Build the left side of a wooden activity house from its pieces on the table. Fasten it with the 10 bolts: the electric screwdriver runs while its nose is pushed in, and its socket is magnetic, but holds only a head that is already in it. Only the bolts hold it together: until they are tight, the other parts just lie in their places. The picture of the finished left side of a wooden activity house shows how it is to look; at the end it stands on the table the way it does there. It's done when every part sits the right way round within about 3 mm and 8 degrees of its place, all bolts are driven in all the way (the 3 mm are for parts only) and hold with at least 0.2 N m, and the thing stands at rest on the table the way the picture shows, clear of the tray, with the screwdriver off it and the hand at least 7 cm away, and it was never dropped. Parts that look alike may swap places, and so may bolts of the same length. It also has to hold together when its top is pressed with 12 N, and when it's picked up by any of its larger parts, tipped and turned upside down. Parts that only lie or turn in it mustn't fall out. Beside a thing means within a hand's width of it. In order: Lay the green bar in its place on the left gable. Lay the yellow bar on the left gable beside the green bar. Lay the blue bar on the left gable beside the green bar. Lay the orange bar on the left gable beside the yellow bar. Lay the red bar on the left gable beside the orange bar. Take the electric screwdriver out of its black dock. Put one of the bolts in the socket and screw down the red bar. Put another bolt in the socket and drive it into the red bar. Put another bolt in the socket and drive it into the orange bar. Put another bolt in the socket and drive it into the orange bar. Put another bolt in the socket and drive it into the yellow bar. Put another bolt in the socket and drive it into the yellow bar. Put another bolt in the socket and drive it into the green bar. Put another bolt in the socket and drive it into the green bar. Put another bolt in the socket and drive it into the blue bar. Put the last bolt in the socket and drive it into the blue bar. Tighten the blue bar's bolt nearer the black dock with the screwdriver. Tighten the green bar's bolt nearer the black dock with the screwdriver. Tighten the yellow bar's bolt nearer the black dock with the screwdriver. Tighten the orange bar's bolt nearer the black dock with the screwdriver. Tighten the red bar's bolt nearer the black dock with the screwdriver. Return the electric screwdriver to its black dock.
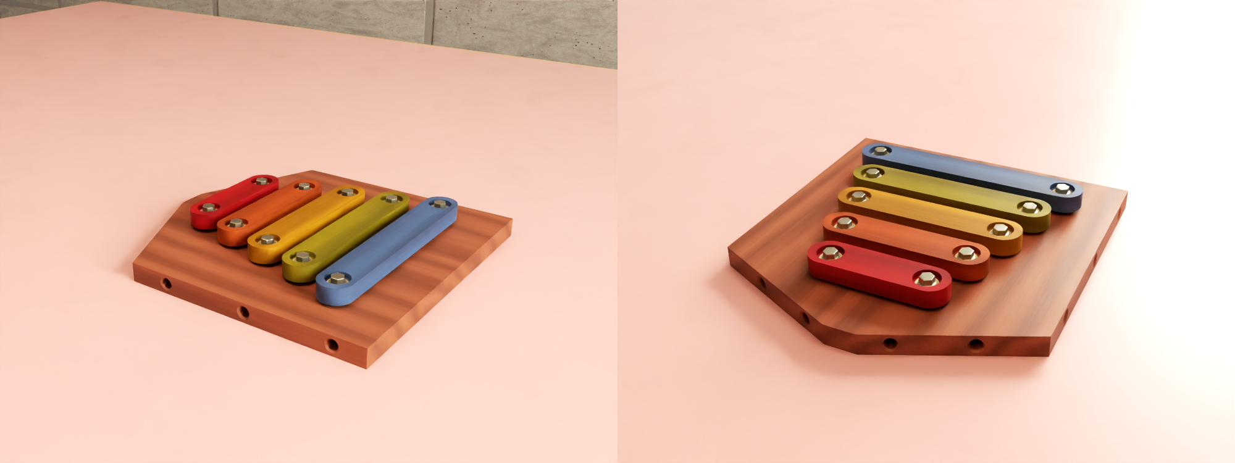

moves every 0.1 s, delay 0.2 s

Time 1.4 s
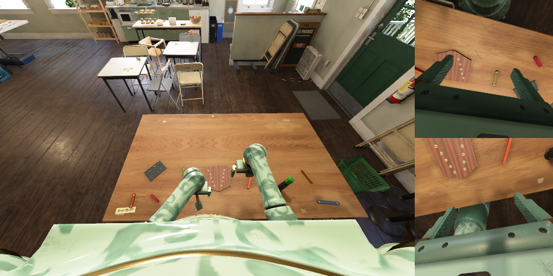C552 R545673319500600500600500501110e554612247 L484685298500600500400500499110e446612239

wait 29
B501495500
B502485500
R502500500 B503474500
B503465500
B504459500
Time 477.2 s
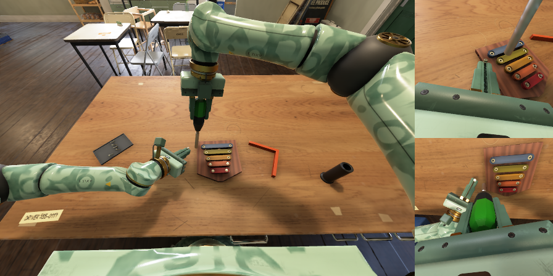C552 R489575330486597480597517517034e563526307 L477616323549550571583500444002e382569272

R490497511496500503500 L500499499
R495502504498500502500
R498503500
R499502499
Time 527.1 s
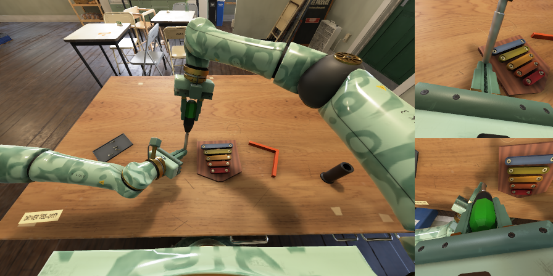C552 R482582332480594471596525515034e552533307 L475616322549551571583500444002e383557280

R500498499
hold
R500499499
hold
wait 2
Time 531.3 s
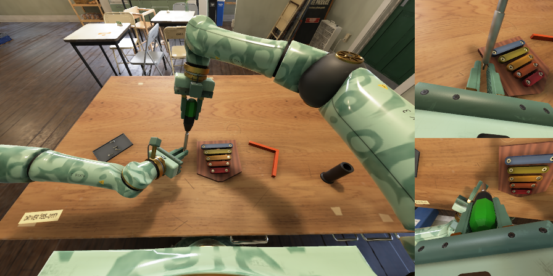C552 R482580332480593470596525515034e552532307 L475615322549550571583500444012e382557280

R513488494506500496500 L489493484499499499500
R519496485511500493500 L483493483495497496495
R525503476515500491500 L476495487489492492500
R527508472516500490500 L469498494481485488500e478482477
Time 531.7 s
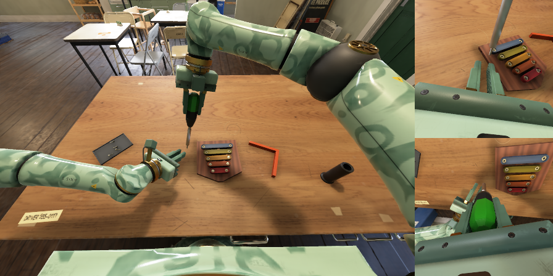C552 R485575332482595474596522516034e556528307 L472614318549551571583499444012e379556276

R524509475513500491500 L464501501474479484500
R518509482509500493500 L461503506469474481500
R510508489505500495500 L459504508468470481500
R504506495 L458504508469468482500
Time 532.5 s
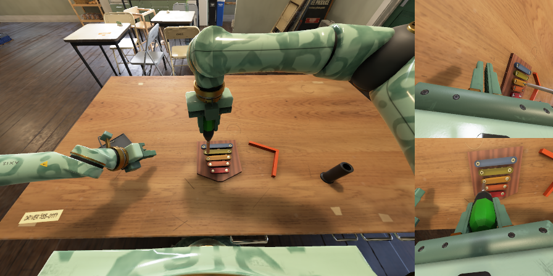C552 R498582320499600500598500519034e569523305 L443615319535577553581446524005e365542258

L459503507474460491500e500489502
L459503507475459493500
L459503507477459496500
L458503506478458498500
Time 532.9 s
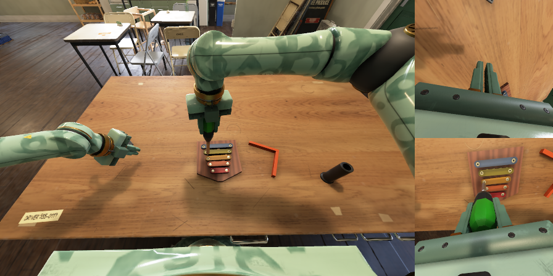C552 R498583320500600501598500519034e569523305 L426616322525589538542455579005e364538256

L458503506480457499500
L458503507481456501500
L459503507483457504500e509492518
L464503506486462505500
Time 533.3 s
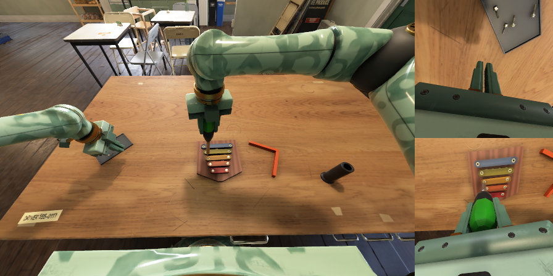C552 R498582320500600501598500519034e569523305 L408617325513597519484483597005e365535259

L472504503490470505500
L482506501493481504500
L491506501496491502500
L497505500499497501500
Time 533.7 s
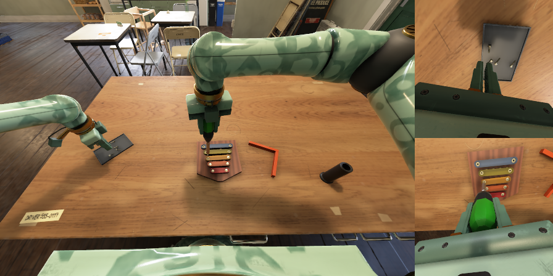C552 R498583320500600501598500519034e569524306 L394619328502600503436499577005e368534265

L500504499
hold
L500501500
hold
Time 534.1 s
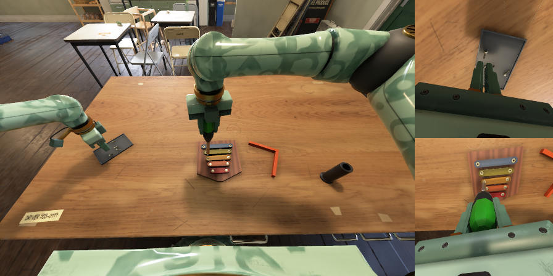C552 R498583320500600501598500519034e569524305 L391622328501600500429501571005e369534267

hold
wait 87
R500499499
R500502499 L500504499
R501506498 L500509499500501500500
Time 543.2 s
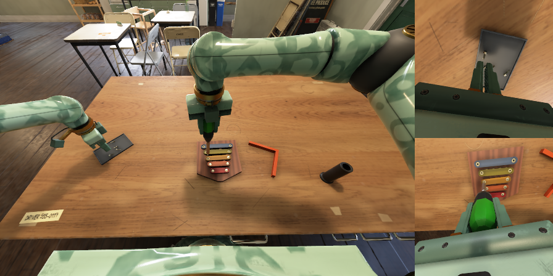C552 R498583320500600501598500519034e569524305 L391622328500600500430500571005e369535267

R501510498 L500515500
R501512499 L501517500
R500510500 L501516499
R500507499 L500512499
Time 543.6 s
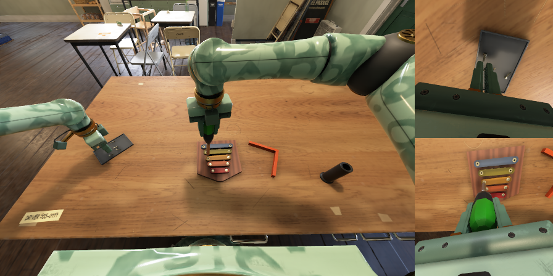C552 R498586320499600501598500519034e569525306 L391626329500600500430500572005e370536269

R500504499 L500507499
R500502500 L500504499
L499502499500501500500
R500499500 L498500498
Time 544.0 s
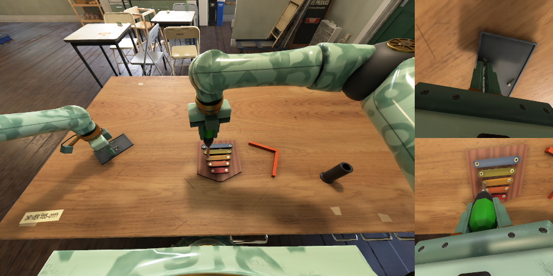C552 R498590320500600501598500519034e569528306 L391631328500600500430500572005e371539270

R499499500 L496499497500502500500
R499499499 L495499496500502500500
R499498497 L494500495500503500500
R500498497 L494499495500503500500
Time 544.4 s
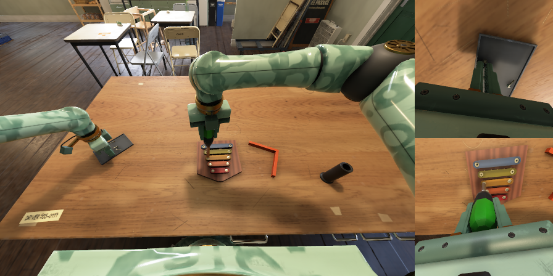C552 R498591320500600501598500519034e569528306 L390632328500600500431501573005e370539269

R502498498 L495499495500502500500
L496499496501502500500
R501499501 L496499497500502500500
L497499497500502500504
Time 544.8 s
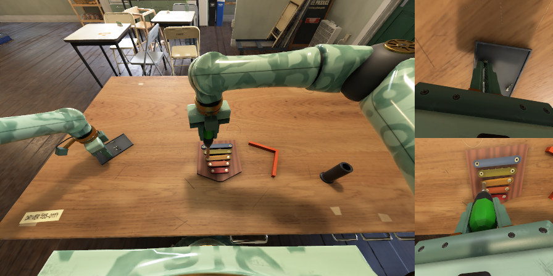C552 R498591319500600501598500519034e569528306 L388632326500600500434501575005e369539267

L498500499
R500499499 L500500500
L501500500
L501501500e501497504
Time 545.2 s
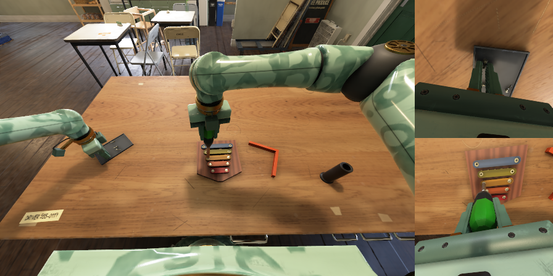C552 R498591320500600501598500519034e569528306 L387632325500600500436500577008e368539266

L501502500
L501502500
L500501499
L500501499
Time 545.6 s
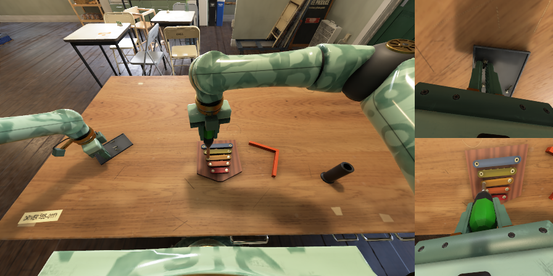C552 R498590319500600501598500519034e569528306 L387632325500600500436500577008e369537267

L500501499
hold
hold
hold
hold
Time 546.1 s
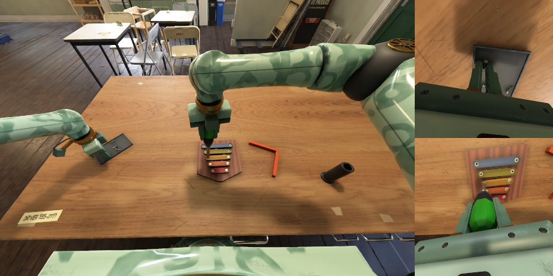C552 R498590319500600501598500519034e569528306 L387632325500600500436500577008e369538267

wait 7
L500501499500500500492
R500499500
R500500500
R500501501
R500502501
R500503500
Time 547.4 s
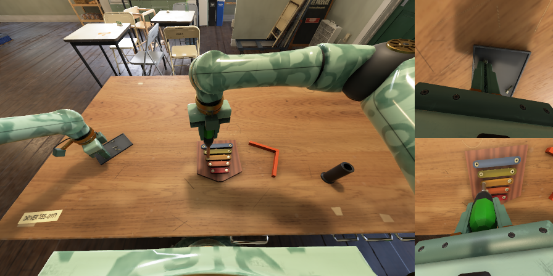C552 R498590320499600501598500519034e569528306 L387632325500600500436500577002e369538267

R500503499 L500500499
R500502499 L500497499
L500492499
L501486500
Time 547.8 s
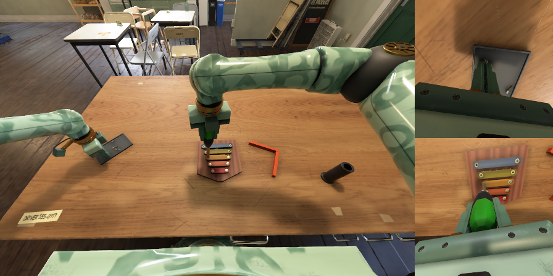C552 R498592320499600501598500519034e569529306 L387632325500600500436500577002e369538267

L500484500
L500485500
L500490500
L500495500
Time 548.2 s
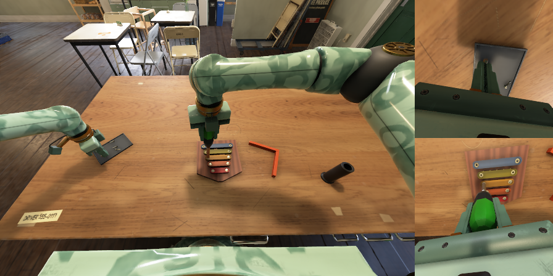C552 R498592320500600501598500519034e569529306 L387627325500600500436500577002e368536265

hold
hold
hold
hold
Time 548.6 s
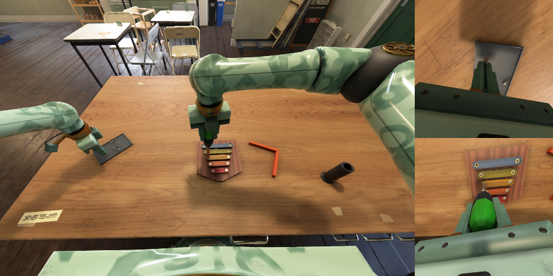C552 R498592320500600501598500519034e569529306 L387625325500600500436500577002e367535265

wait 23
L501499500
R500502500 L507499500502505499500
R500503500 L515498500504513498500
R500504499 L527498500508524497500
L540497500512533496500
R500503500 L549496500515539496500
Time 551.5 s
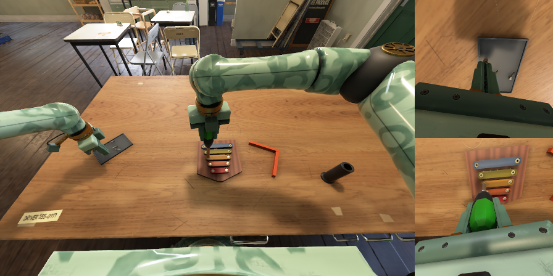C552 R498592320500600501598500518034e569529306 L391624325502600504446498584002e367535264

R500503501 L552495500517542497500e499502496
Re500506500 L553496500519543500500
L553495500521543502500
R500503499 L553496500522542504500
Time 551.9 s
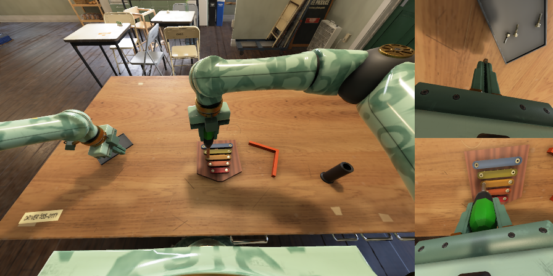C552 R498593320500600500598500518034e569530306 L411624326513597521499479598002e366538262

L553494501523541505500
L553495500525540507500
R500502498 L553494500526539509500e510510516
R501502499 L553494500527537511500
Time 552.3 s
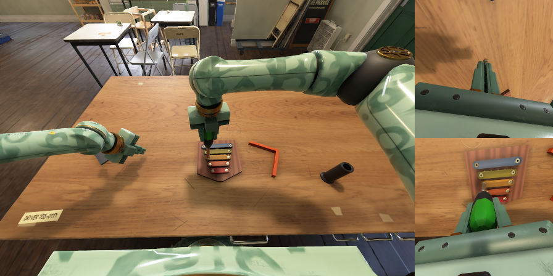C552 R498593320500600501598500519034e569531306 L433621326525588539554453570002e367540264

L553494500528536513500
R502502500 L552494501530534515500
R501502500 L552494501531532516500
R501502501 L553494501532530518500
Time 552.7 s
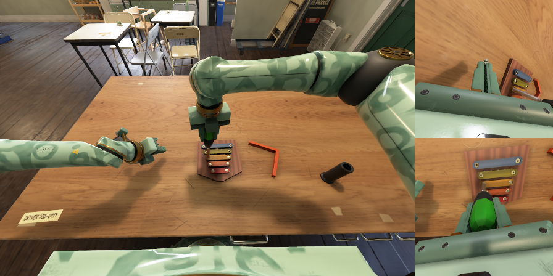C552 R498593320499600501598500519034e569531306 L455619326537575555585450512002e372545271

R500502501 L552494501532528519500
R500502501 L547497502529523517500
R499502500 L540501505524518514500e533513523
L530507510515511509500
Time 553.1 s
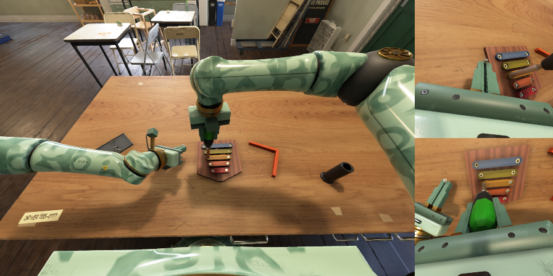C552 R498593320499600500598501519034e569531306 L476617326545558567588480458002e383554282

R499502499 L521513514508506505500
L512517512
R500502498 L507518509
L503516506
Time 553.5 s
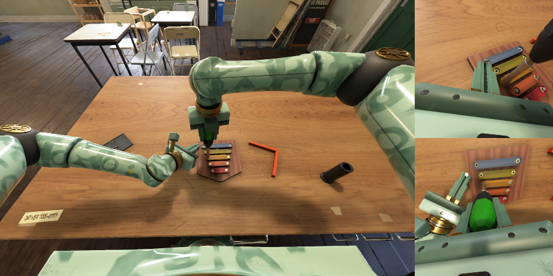C552 R498593320500600501598500519034e569531306 L487621331549550571582500443002e395559290

R501501499 L502513503
L501509501
R500502500 L500506500
L500504499
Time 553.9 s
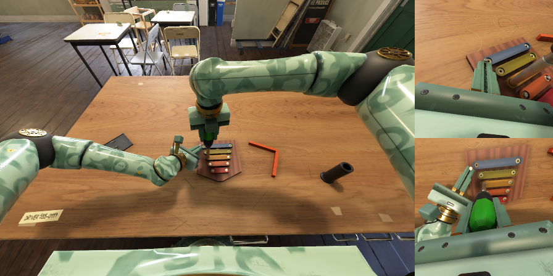C552 R498593320499600501598500519034e569531306 L489627333549550571582500443002e399563290

R500502500
hold
hold
hold
hold
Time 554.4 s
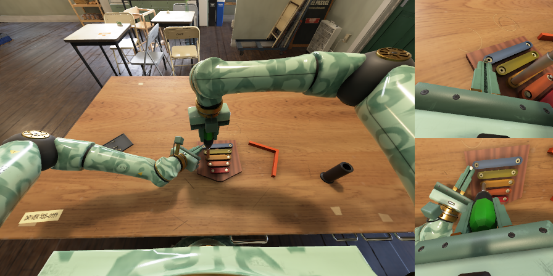C552 R498593320500600501598500519034e569531306 L489628333549550572582500443002e399564290

hold
hold
hold
hold
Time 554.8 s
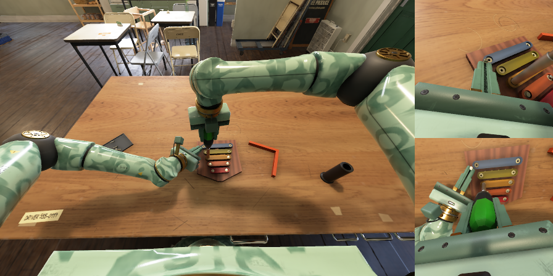C552 R498593320500600501598500519034e569531306 L489628333549550572582500443002e399564290

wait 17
R500503500
R500504500
R500505500
R500505499
R500505499
hold
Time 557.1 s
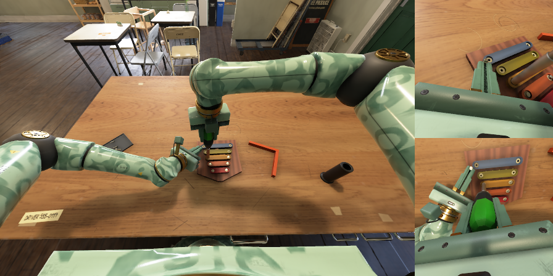C552 R498594320500600501598500519034e569531306 L489628333549550572582500443002e399564290

R500504500
hold
hold
hold
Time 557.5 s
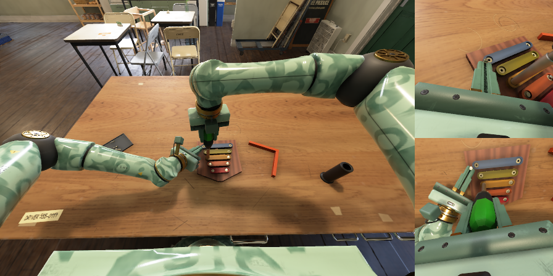C552 R498594320500600501598500519034e569532306 L489628333549550572582500443002e399564290

R500504500
hold
hold
hold
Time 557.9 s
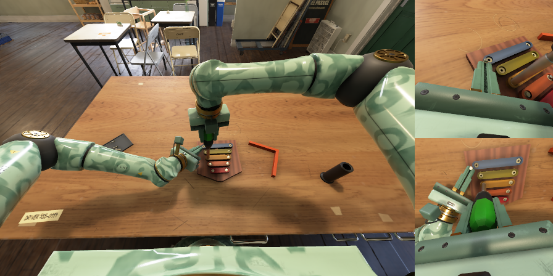C552 R498595320500600501598500519034e569532306 L489628333549550572582500443002e399564290

R500504500
hold
R500504500
hold
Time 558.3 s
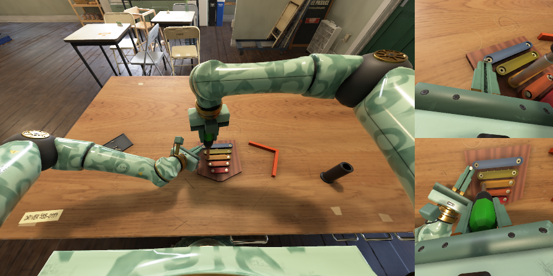C552 R498595320500600501598500520034e569532307 L489628333549550572582500443002e399564290

hold
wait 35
L500503499
hold
hold
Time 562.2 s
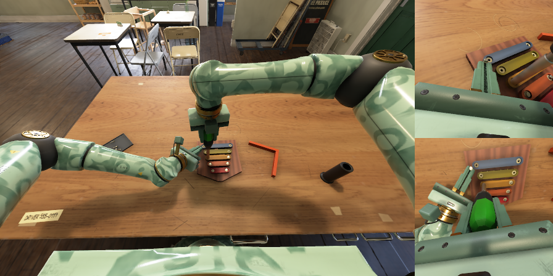C552 R498595320500600501598500519034e569532307 L489628333549550572582500443002e399564290

R500502500
R500499500
R500496500
R500493500
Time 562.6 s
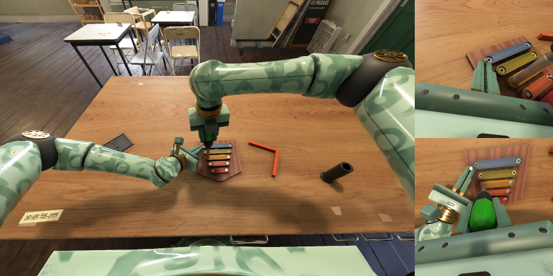C552 R498594320500600501598500519034e569532307 L489628333549549572582500443002e399565290

R500489500
R500481500
R498477501499500501500 L500500499
R494475507496500503500 L499496497
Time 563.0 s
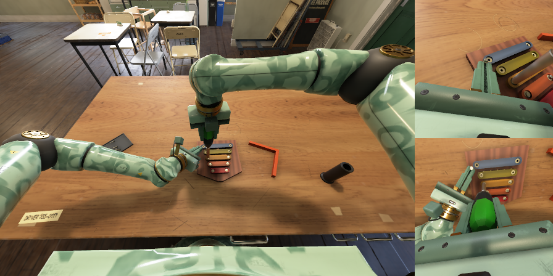C552 R498591320500600501598500519034e569530306 L489628333549549572582500443002e399564290

R488473515492500505500 L496489494
R481472522489500507500 L491483490
R475473529486500509500 L483480485
R474477529485500510500 L478480483
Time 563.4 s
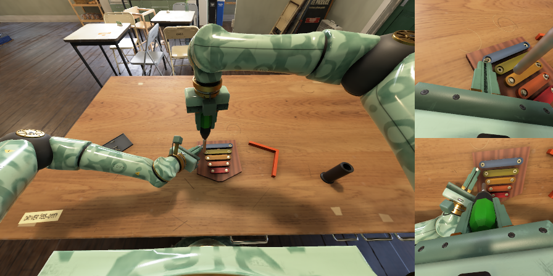C552 R494581324494600493598507518034e567525306 L488625331549550571582500443002e398563290

R478482525487500509500 L476482482
R484489517491500507500 L478485485
R491497508496500504500 L483490489
R496503502 L490495494
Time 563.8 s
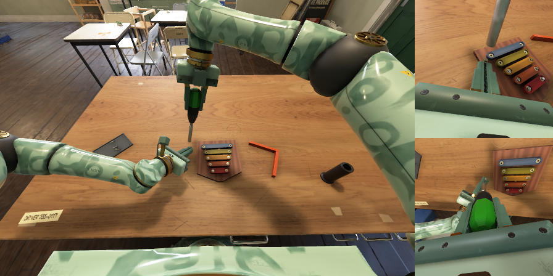C552 R485572336482594473596523516034e554526306 L479617324549550571582499443002e388558285

R499503500 Le497496499
R500501499 L500499499
R500500499
L500500499
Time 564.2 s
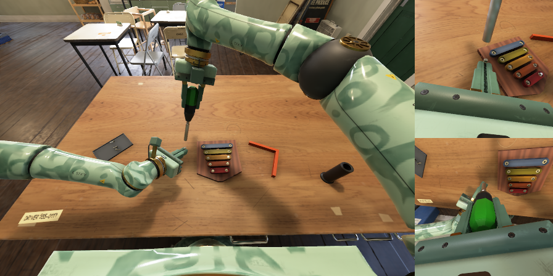C552 R483573337480593471596525515034e550527306 L475615322549550571582500443002e383555281

R500499499499500500500
hold
hold
hold
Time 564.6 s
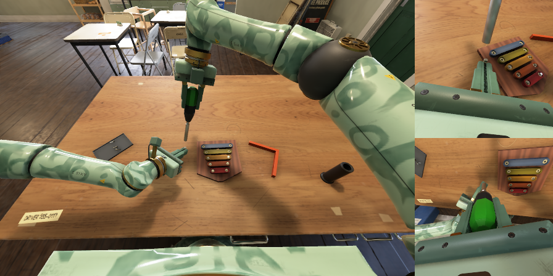C552 R483573337480593470596525515034e549528306 L475615322549550571582500443002e384555282

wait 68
R500499499
R500501498
R500504496
R500507493
R500508492
